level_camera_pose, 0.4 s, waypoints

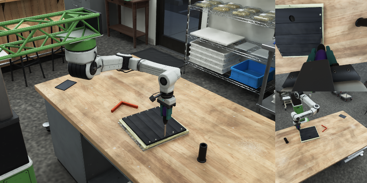R 147 900 1328, 0 100 0, 63 -1 -78, 35. Base. Camera 1077, 0 49 87, 100 1 0
R537725582500600500563499422035 B500500500

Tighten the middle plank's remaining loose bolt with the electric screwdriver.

R537727582500600500563500422000
